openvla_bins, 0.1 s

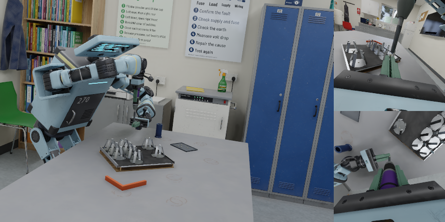R -179 -68 2119, -10 97 20, -24 17 -96, 33. L -193 85 2158, -24 16 -96, -97 -15 21, 3. Base. Camera 649, 11 -97 -20

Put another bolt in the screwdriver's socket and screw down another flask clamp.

128 130 128 128 128 128 0 128 128 128 128 128 128 12 128 128 128
